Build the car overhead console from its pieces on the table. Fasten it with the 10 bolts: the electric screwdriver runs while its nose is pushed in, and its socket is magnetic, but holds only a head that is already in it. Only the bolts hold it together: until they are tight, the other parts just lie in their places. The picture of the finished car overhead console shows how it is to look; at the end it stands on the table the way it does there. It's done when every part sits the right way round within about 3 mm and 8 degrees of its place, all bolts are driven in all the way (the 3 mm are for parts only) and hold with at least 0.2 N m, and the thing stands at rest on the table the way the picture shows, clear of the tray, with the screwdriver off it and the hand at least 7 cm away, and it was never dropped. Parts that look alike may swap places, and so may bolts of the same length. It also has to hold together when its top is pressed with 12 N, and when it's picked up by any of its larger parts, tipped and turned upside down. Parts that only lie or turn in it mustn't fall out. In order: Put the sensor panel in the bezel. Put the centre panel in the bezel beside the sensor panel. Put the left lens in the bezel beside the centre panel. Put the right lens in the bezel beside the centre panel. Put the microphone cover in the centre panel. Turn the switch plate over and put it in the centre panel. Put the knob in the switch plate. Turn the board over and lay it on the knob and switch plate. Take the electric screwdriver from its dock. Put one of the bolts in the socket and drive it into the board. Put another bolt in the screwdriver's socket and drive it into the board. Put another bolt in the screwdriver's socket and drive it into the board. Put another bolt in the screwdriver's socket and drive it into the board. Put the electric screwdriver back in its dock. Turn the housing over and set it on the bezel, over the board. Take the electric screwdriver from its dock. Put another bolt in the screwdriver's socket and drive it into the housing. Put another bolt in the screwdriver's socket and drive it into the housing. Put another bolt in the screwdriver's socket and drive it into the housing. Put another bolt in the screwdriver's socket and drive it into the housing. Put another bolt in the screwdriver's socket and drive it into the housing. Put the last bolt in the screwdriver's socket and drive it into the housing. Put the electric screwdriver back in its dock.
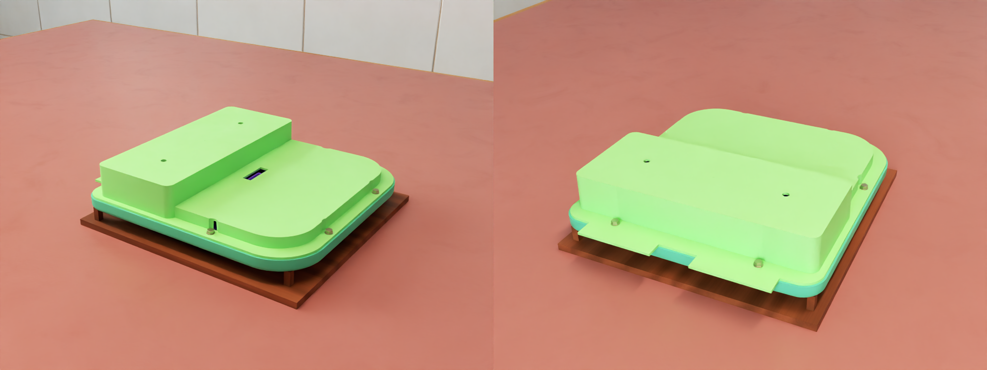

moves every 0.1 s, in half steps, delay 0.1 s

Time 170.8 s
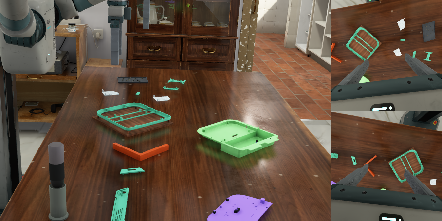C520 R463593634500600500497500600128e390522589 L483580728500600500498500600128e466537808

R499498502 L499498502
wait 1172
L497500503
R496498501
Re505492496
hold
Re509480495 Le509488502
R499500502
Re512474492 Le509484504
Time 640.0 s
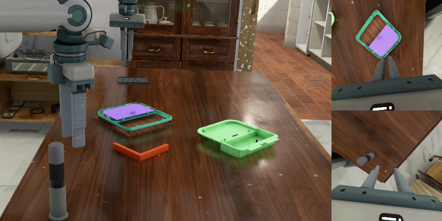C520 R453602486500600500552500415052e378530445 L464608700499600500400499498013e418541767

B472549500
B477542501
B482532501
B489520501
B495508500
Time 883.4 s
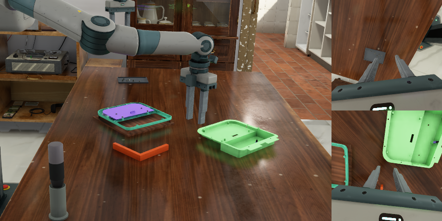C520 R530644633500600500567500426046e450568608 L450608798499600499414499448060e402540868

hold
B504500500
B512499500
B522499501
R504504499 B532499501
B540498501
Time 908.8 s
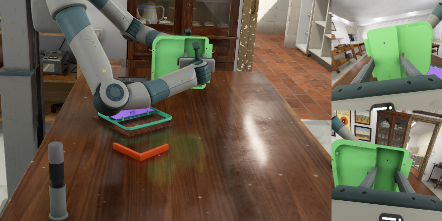C520 R531605717498499600600500502049e460617608 L532612715502501400400500498084e461602833

hold
R498498494
R498498484
R498500469
R496500455
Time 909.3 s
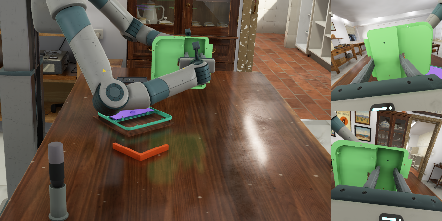C520 R531605717498499600600500502046e460617607 L532612715502501400400500498084e461602833

R496500449
R499498451
R500498463
hold
hold
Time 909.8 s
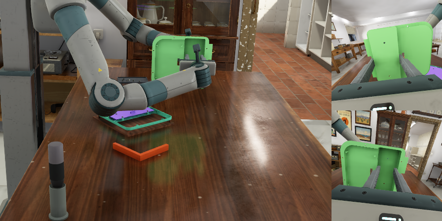C520 R531605707498499600600500502046e457615602 L532612715502501400400500498084e461602833

hold
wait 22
R497498490
R500496471
R498498442498500501500
R496502412494500502500
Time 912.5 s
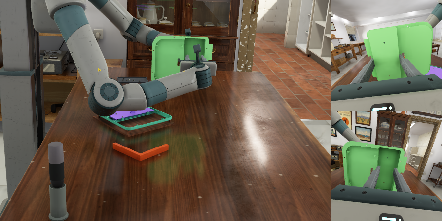C520 R532605705498499600600500502046e457615601 L532612715502501400400500498084e461602833

R486506390481502505500 L492502494505500496500
R477506380460504511500 L476508482518504491500e519472515
R463504382437508520500 L457518466534508482500
R449506385420510525500 L437528451553512473500
R442508389412512527500 L427538446564516468500
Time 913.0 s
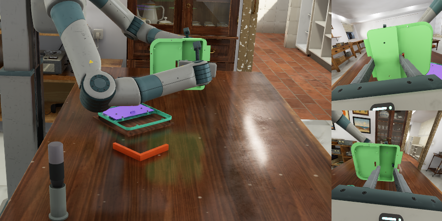C520 R529607684499518598600506500046e452603583 L529613713501509400400505499084e463599835

R444508397415514524500 L427538448565516465500
R453506405420514520500 L431538453562516468500
R458504410426516517500 L433536454560516471500
R456504402421518516500 L426538452565522472500
R452504389415522515500 L421542447571526470500
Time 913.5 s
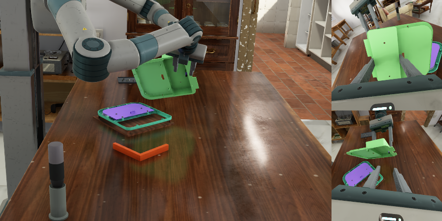C520 R519608663501570572597517483046e452574563 L515622701498551414404524516084e482574836

R448500380411526515500 L415544443577532470500e616414337
R445496378412528512500 L414544439582538473500e609436295
R451494393422524509500 L411540440585542476500e587474262
R462494415438520507500 L407538443587544478500e553520242
R473494447458512506500e535488515 L414536445580542482500e523536248
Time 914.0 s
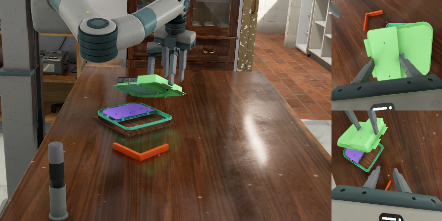C520 R509609639502598519590507458046e457562561 L498632689495589454418522552084e505558803

R485494475476506505500 L428536450567536486500
L450540462549526490500
R496498501 L471544479528516494500
L487538491
L496528499
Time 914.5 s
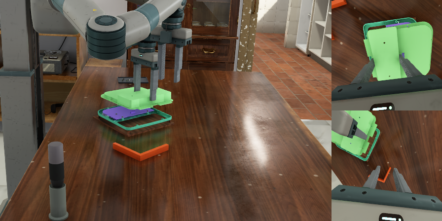C520 R506608632500600501588500452046e462560563 L485640679499600499434500576084e507562761

hold
L498506501
hold
hold
L498500501
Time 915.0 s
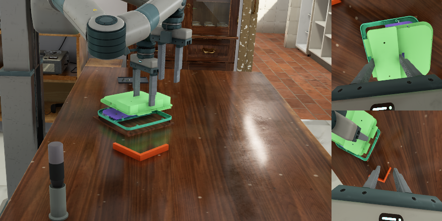C520 R506608632500600501588501452046e462560563 L484644678499600500435500576084e507564760

hold
hold
hold
L498496501
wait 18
L498498501
L496504487
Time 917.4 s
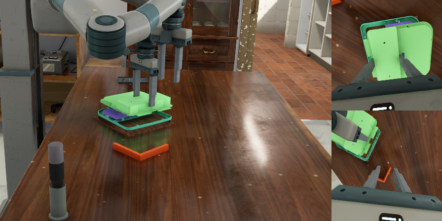C520 R506608632500600501588501452046e462560563 L484645678499600500435500576084e507565760

L494510471
L493514454
L496516449
L497518459
L495522474
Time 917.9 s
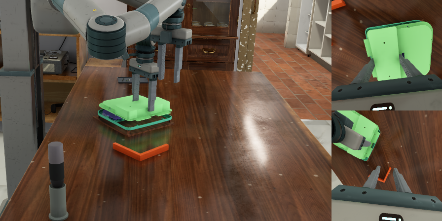C520 R506608632500600501588501452046e462560563 L484647671499600500435499576084e505566753

L495518489
L497510497
hold
hold
L498500501
hold
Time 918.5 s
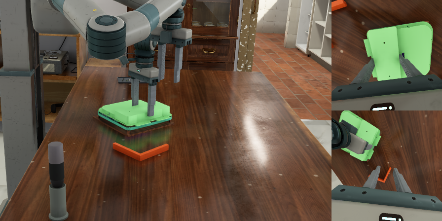C520 R506608632500600501588501452046e462560563 L484650668499600500435500576084e504568750

L497500503
L495498505
hold
hold
L499498502
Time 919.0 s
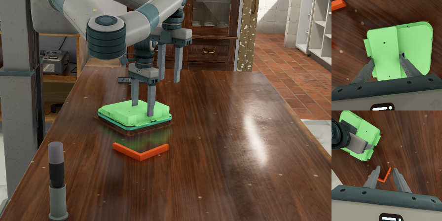C520 R506608632500600501588501452046e462560563 L484651669499600500435500576084e504568750

L500498500
hold
L499498498
L498500501
L497500503
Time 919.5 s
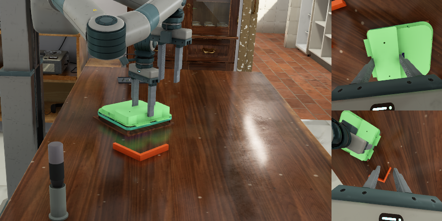C520 R506608632500600501588501452046e462560563 L484651668499600500435499576084e504569750

L499502502
L499504502
hold
hold
hold
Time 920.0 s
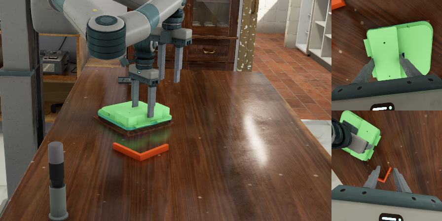C520 R506608632500600501588501452046e462560563 L484652669499600500435500576084e503569750

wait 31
L498498501
hold
hold
L498500501
hold
hold
hold
hold
hold
hold
hold
hold
hold
hold
hold
hold
hold
hold
hold
hold
hold
hold
hold
hold
hold
L498498501500500500514
L498498501500500500512
hold
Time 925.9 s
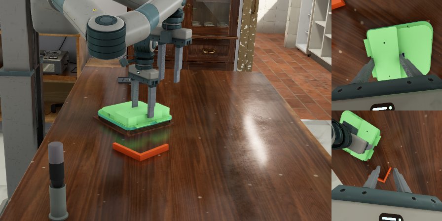C520 R506608632500600501588501452046e462560563 L484652668500600500435500576098e503569750

hold
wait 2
L498496501
L499484502
L497470503
L496458501
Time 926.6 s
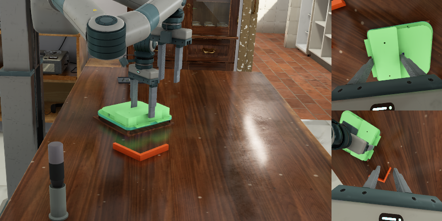C520 R506608632500600501588501452046e462560563 L484651668499600500435500576096e503569749

L496456499
L498468499
hold
hold
hold
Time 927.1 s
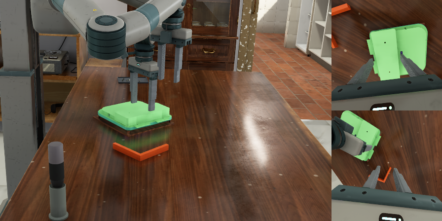C520 R506608632500600501588501452046e462560563 L484645668500600500435500576096e505565749

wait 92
R493496491499504498500 L497488503
R488494472499510498500 L497468503
R484492442500520500503 L500446516500494500500
R477490411500532500500 L503434539500486500500
R475488389500540500503 L507436571500478500500
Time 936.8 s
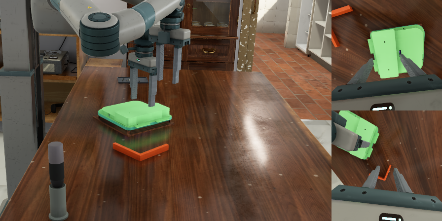C520 R505608626500600501584500447049e458558560 L484639669499600500434500575096e505563750

R474486376500544500500 L511446601500470500500e519482598
R473486375500546500500 L516458618500464500500
R475486372500546500500 L521466627500460500500
R476488370498546499500 L519470628500460500500
R475488366498546501500 L516470631500460500500
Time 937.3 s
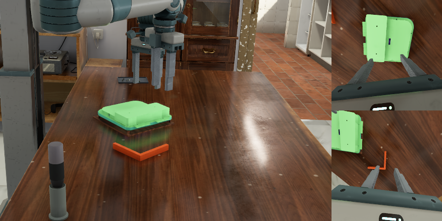C520 R500606600500600501563501423052e435543549 L487630690500600499419500558096e509558770

R473490364498546501500 L515470629501460502500
R473488366500546500500 L519474628501458502500
R474488368499546498500e431438498 L521476627502458501500
R472488371498546499500 L518476626502460501500
R470488371498546499500 L517476628502460499500
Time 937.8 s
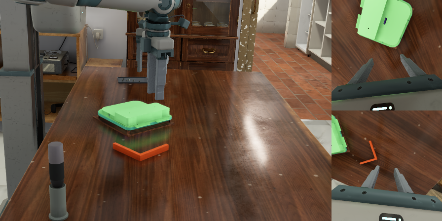C520 R495604573500600501535501406052e416526547 L491624716500600499405500532096e507555798

R468486370498544501500 L517476634502460499500
R470486379498540501500 L517476636502460499500
R474490401498532501500 L518476632500460500500e439472631
R483494432498524499500e488488503 L517476628501460502500
R490498463 L517474628501460502500
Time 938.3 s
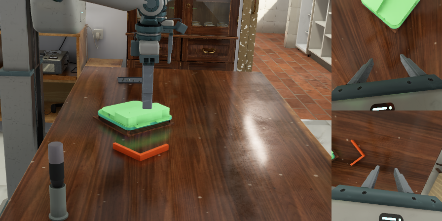C520 R490602548500600501506501400052e407518547 L494619743500600499400500503096e496551826

L516472631502460501500
L514474633502460499500
L514476633502460499500
L517474634500460500500
L518474632500460500500
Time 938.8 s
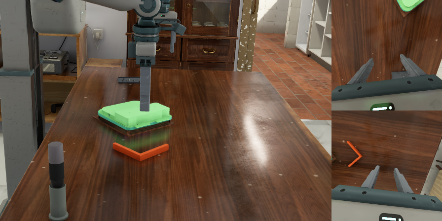C520 R490602545500600500502500400052e406516548 L498614770500600499403499474096e478545851

L517474628500460500500
L513476615502464499500e413474562
L512478594502470499500
L508482566502480499500
L504490536
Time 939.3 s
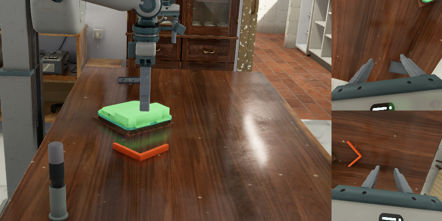C520 R490602545500600500502500400052e406517548 L501609794500600499413499451096e458540866

hold
hold
L499498502
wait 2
B496497500
B487491500
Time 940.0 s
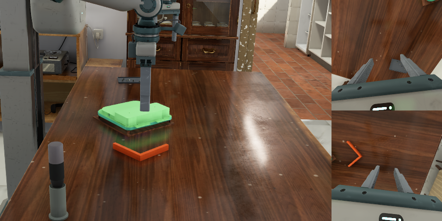C520 R490602545500600500502500400052e406517548 L502608797500600500415500448096e454539868

B476484500
B465477499
B456470499
B450466500
B447464500
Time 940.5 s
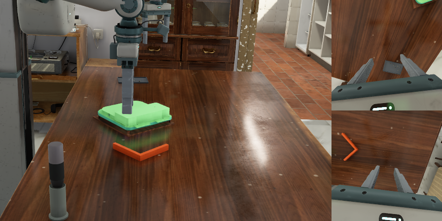C520 R476602535500600500502500400052e392516538 L489609787500600499414499448096e441539858

B446463499
B447464499
B451467500
B457471500
B466476499
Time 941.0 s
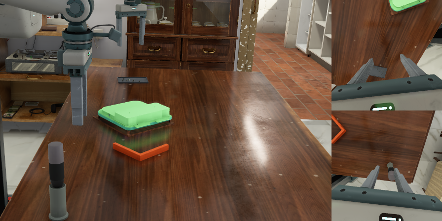C520 R450602514501600500502500400052e366517518 L462608766500600500414500448096e415539838

B476483499
B487491500
hold
hold
hold
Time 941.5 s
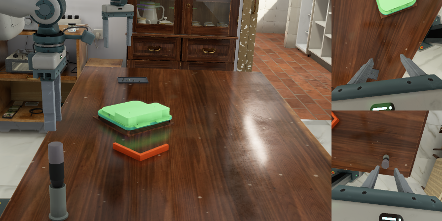C520 R439602506501600500502500400052e356517509 L451608758500600500414500448096e405539830

hold
hold
hold
hold
hold
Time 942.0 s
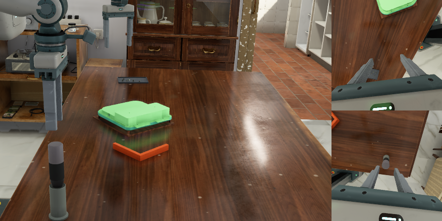C520 R439602506500600500502500400052e355517510 L452608758500600500414500448096e405539830

hold
hold
hold
hold
hold
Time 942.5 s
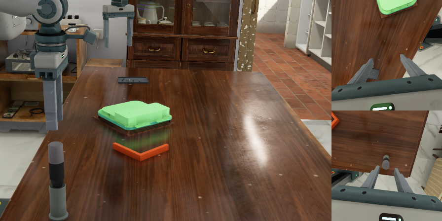C520 R439602507500600500502500400052e356517510 L452608759500600500414500448096e405539830

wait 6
R499500502
R497510503
R497520505
R498526507
R500524506
R499518504
